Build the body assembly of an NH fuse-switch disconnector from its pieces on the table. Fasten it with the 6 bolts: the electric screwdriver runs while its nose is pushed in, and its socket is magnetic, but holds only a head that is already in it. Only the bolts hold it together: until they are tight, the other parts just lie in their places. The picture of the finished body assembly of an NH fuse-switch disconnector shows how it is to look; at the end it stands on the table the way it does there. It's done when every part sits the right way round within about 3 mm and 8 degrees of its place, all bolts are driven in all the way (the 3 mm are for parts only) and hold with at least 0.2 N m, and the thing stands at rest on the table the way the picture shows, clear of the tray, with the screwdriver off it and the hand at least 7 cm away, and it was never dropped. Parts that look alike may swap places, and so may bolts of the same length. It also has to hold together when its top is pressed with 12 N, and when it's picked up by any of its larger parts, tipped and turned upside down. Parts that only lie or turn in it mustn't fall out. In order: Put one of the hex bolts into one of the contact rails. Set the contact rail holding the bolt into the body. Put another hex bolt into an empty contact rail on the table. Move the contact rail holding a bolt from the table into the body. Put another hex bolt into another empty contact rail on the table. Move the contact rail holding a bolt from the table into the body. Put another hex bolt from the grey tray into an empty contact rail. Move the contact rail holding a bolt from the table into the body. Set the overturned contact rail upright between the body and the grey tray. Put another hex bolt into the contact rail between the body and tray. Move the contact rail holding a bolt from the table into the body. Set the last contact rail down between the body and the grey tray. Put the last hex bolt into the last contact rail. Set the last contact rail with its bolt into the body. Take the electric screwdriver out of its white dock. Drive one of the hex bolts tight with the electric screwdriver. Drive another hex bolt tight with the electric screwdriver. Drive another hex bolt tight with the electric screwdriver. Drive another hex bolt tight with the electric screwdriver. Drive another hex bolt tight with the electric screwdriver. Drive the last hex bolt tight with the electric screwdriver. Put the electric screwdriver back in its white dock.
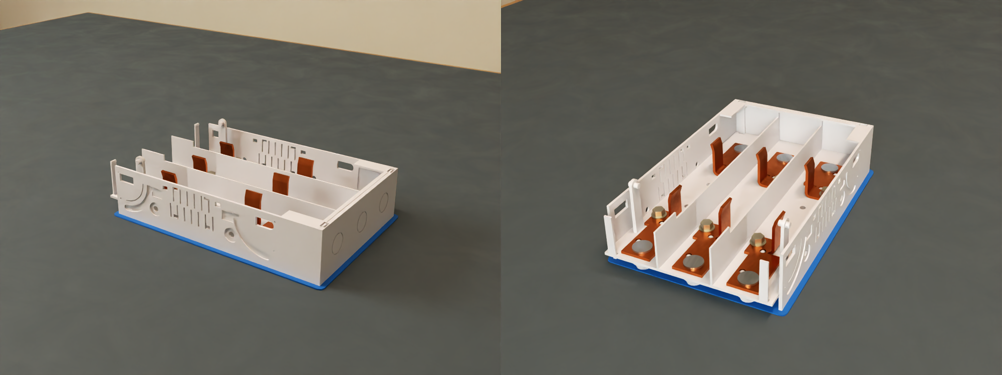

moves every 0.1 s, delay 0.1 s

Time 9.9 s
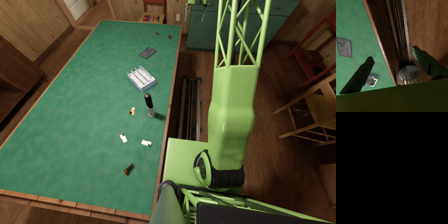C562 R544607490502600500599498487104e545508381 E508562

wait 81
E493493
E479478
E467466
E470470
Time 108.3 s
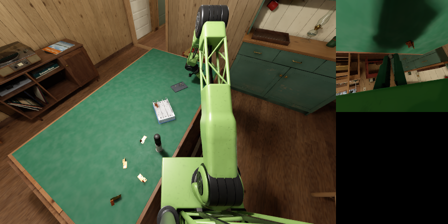C554 R590690493563577511488496599010e548550415 E500554

R506505503501523517500
R506503504503524519500
R505504506505524520500
R506503507506524520500
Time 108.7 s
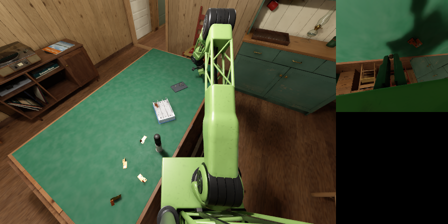C554 R593692495541591496526493596010e559553416 E500554

R506502508508523520500
R505502509510523520500
R505501510512523519500
R506501511513522518500
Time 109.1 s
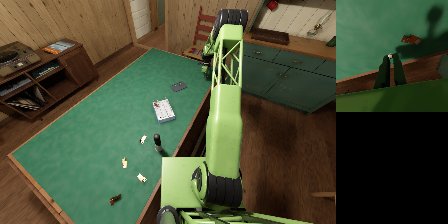C554 R595693499511599500560493580010e572552414 E500554

R506500512513522517500
R506500513514522516500
R506500512514520514500
R507499510513518512500
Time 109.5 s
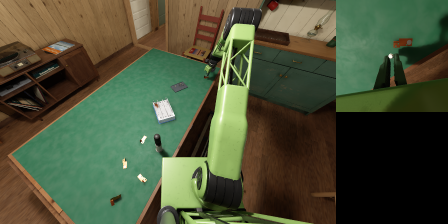C554 R598693504491597521583496555010e582550411 E500554

R506499507510514509500
R504500503506509506500
R501500501503505502500
R501500500
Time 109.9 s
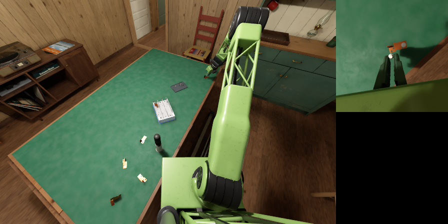C554 R599693506486593533591499541010e586549409 E500554

R500500499500500500500
hold
hold
hold
R500500500
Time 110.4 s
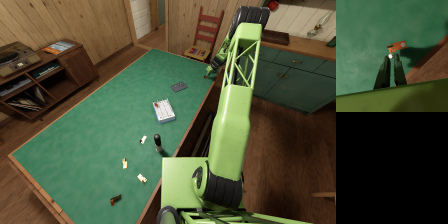C554 R600693506486593533591499541010e586549409 E500554

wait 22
R498505501499500502500
R495515502497500506500
R495522503497500507500
R497519502
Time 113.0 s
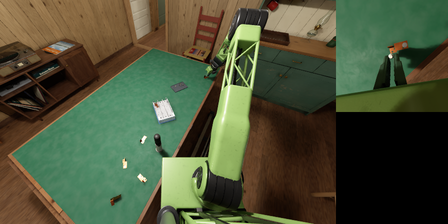C554 R598697507481593530591505541010e588555412 E500554

R499511501500500502500
hold
R500502500
hold
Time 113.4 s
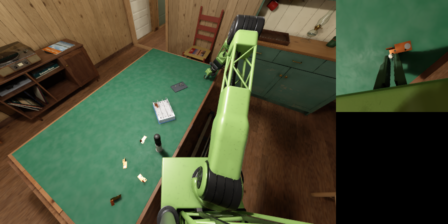C554 R598701507478593530591508541010e588558413 E500554

hold
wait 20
R500501500
R501504501
R501505501
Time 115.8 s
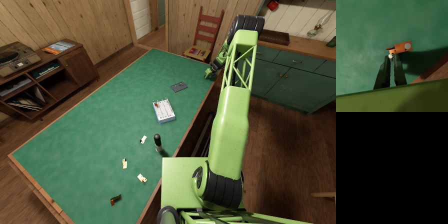C554 R598702507478593530591508541010e589558413 E500554

R500503501
R500501501
hold
R499501501
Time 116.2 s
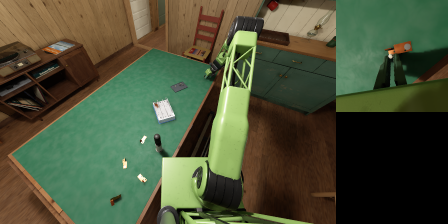C554 R598703507478593530591508541010e589559414 E500554

R499501501
hold
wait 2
R501501499
hold
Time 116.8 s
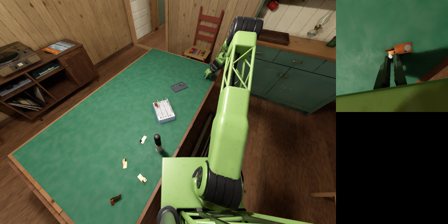C554 R598703508478593530591508541010e589559414 E500554

hold
hold
hold
hold
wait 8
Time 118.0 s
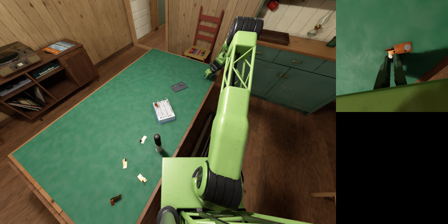C554 R598703508478593530591508541010e589559414 E500554

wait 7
R500501500500500499514
R500501500500500499506
hold
hold
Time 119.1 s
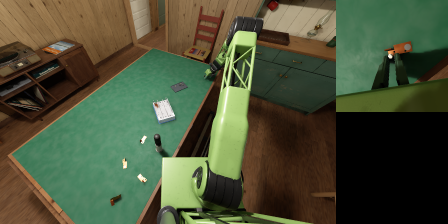C554 R598704507479593530591507541017e588559414 E500554

R500498500500500500505
R500497500
R499498500498500499500
R498500502493500496500
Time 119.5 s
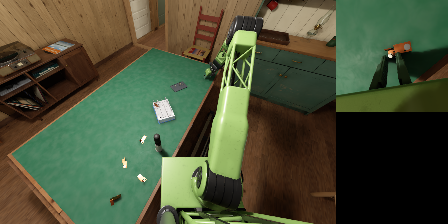C554 R598703508480594529591507541022e588559414 E500554

R498501504490500493500
R499500505488500491500
R499499504487500490500
R499500504487500489500
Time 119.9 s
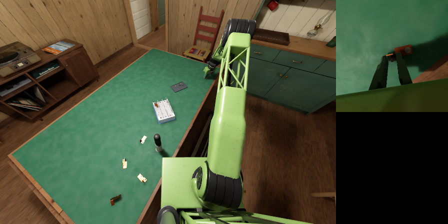C554 R597702509492599512592503540022e582564418 E500554

R500499504488500490500
R500499503492501493500
hold
hold
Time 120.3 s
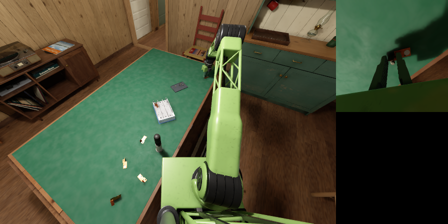C554 R597702510502600500592498539022e577569421 E500554

hold
hold
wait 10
R500499500500500500478
hold
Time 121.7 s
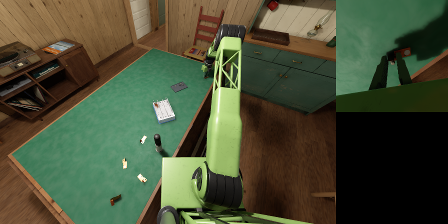C554 R597702511502600500592498539022e577569421 E500554

R500500500
hold
hold
hold
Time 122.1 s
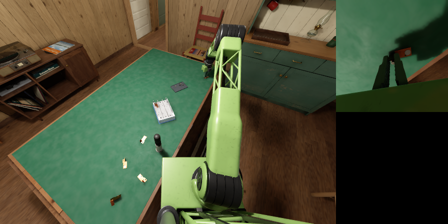C554 R597702511502600500592498539013e577569421 E500554

hold
hold
hold
hold
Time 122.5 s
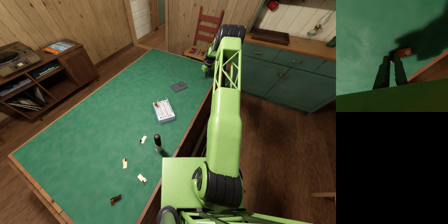C554 R597702511502600500592498539013e577569421 E500554

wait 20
R500498500
R500495500
R500491500
R500487500
R500485500
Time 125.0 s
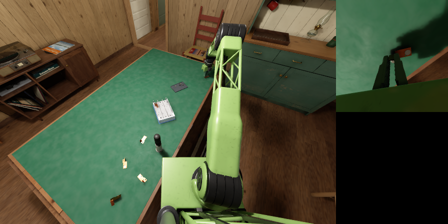C554 R597699511502600500592498539013e577566420 E500554

R500485500
R496481498500498500500
R489473496500496500500
R479473490500492500500
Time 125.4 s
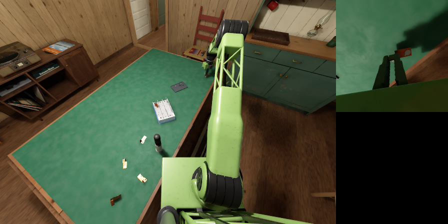C554 R596691510502600500591498541013e575559417 E500554

R470480483500488500500
R463489478499486500500
R459495476499484500500
R458500475500483500500
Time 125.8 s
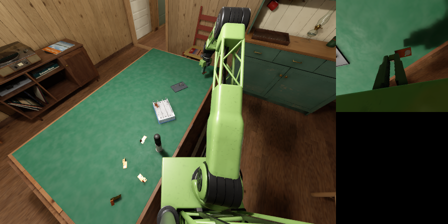C554 R582683503502600500582498558013e565547412 E500554

R459500475500482500500
R460500476499482500500
R460500475499483500500
R462499475500484500500
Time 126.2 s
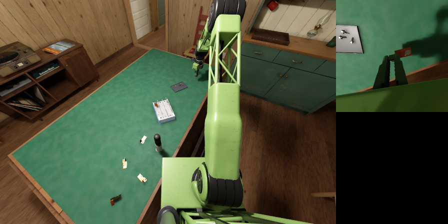C554 R563684492502600501563498578013e554538408 E500554

R465498478500486500500
R473500484499489501500
R482499490499493501500
R491499495500497500500
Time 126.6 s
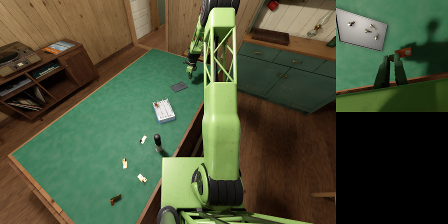C554 R549683484502600501546499589013e546534405 E500554

R496500498500499500500
hold
hold
hold
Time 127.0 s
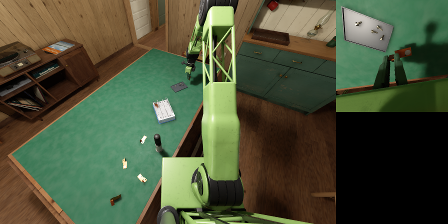C554 R547683483501600501545499589013e545533405 E500554

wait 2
B496503502
B486509508
B472516516
B462522522
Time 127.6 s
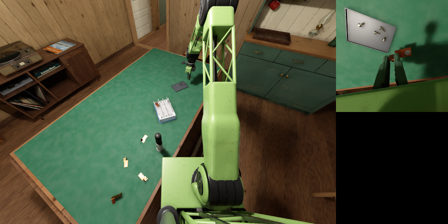C554 R547683483501600500545499589013e543534403 E500554

B460525523
B466522520
B478515513
hold
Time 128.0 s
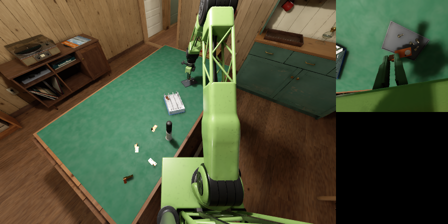C554 R547683483502600501545498589013e544533405 E500554

hold
hold
hold
hold
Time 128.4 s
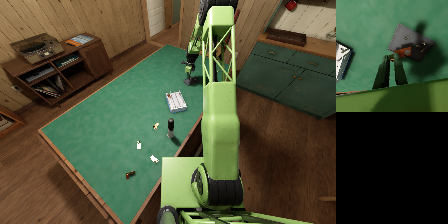C554 R548683483501600501545499589013e546533405 E500554

hold
hold
hold
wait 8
R497497496500498500500
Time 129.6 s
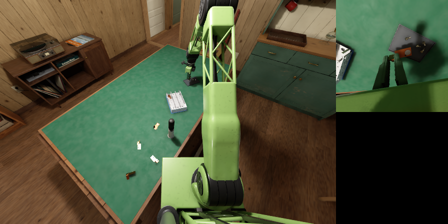C554 R547683483501600501545499589013e545533405 E500554

R492493490500496500500
R485490481500492500500
R479490473500488500500
R474493465500485500500
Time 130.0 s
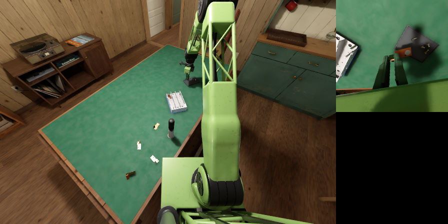C554 R541679475501600501534498594013e541527400 E500554

R470497459499483500500
R469501459499483500500
R469503462500483500500
R469505461500482500500
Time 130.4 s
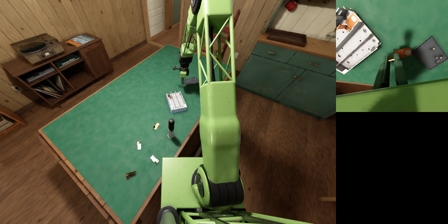C554 R527680458501600502508498600013e532519393 E500554

R468505459499482500500
R471506462499484500500
R477507467500486500500
R484506476500490500500
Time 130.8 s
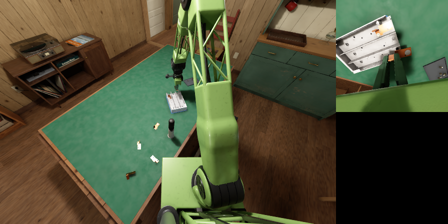C554 R514682441501600502482498598013e522516389 E500554

R490503485499494500500
R495501494
hold
R500500500
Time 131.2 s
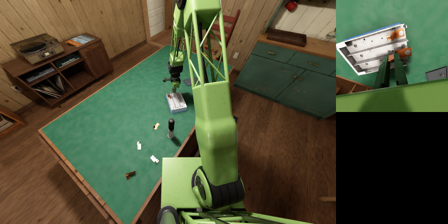C554 R511683437501600501477499597013e520515388 E500554

hold
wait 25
R500506500
R500515500
R500520500
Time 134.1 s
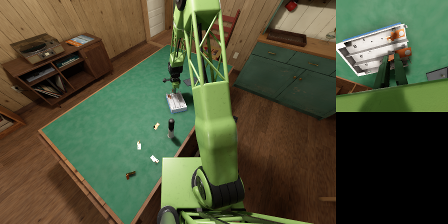C554 R511686437501600501477499597013e519518390 E500554

R500520500
R501516500
R501513500
R501509500
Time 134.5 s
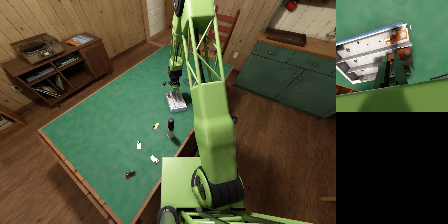C554 R511694437501600501477499597013e519523395 E500554

R501506500
R501504500
hold
hold
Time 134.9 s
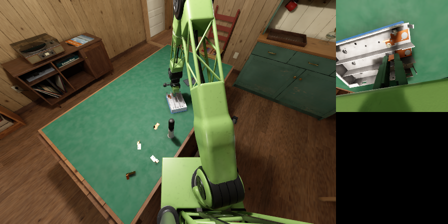C554 R512696437501600501477499597013e519525396 E500554

hold
hold
hold
hold
hold
hold
hold
hold
hold
hold
hold
hold
hold
hold
hold
hold
hold
hold
hold
hold
hold
hold
hold
hold
hold
hold
hold
hold
hold
hold
hold
hold
hold
hold
hold
hold
hold
hold
hold
hold
hold
hold
hold
hold
hold
hold
hold
hold
hold
R501500500
hold
R501500500
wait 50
R500503500
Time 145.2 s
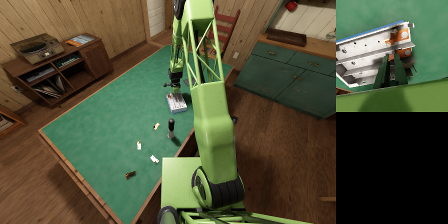C554 R512696437501600501477499597013e519524396 E500554

R500506500e500506500
R500507500
hold
hold
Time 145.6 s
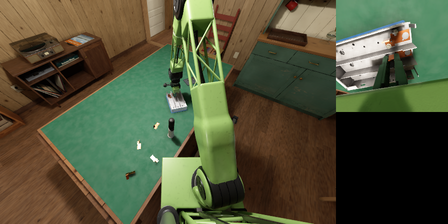C554 R512696437501600501477499597013e519525396 E500554

hold
hold
hold
hold
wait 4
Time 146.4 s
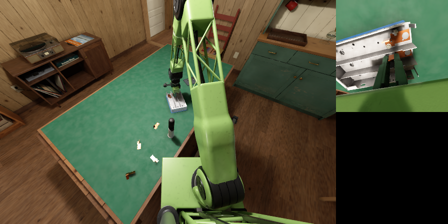C554 R512697437501600501477499597013e519525396 E500554

hold
hold
hold
hold
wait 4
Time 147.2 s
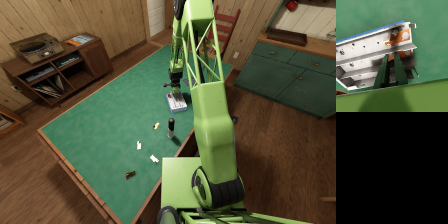C554 R512697437501600501477499597013e519525396 E500554

hold
hold
hold
hold
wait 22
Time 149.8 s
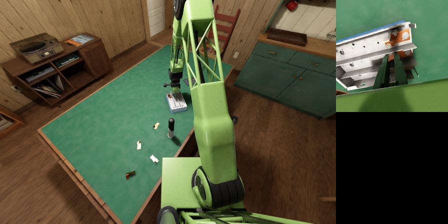C554 R512697437501600501477499597013e519525396 E500554

hold
hold
hold
hold
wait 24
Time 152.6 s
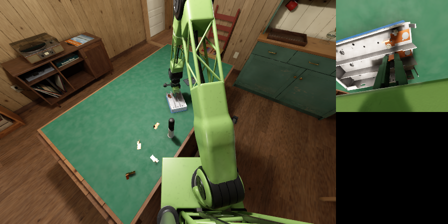C554 R512697437501600501477499597013e519525396 E500554

R500499500
R500495500
R500492500
Re500494501
hold
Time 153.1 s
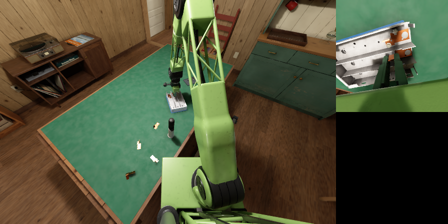C554 R512695437501600501477499597013e519523396 E500554

hold
hold
hold
hold
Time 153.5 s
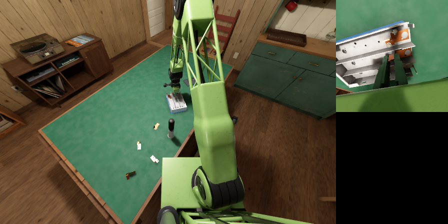C554 R512696437501600501477499597013e519525396 E500554

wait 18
R500503500
R500507500e501507499
R500507500
hold
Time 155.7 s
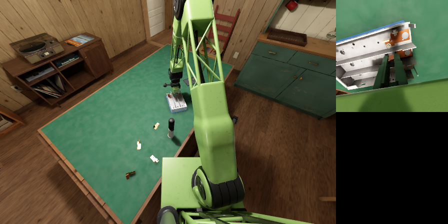C554 R512696437501600501477499597013e519524396 E500554

hold
hold
hold
hold
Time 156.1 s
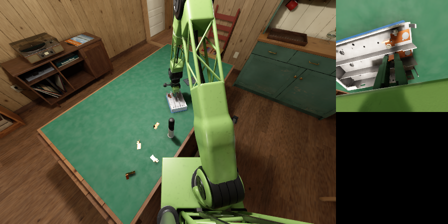C554 R512696437501600501477499597013e519525396 E500554

hold
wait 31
R500500500500500500514
R500500500500500500507
hold
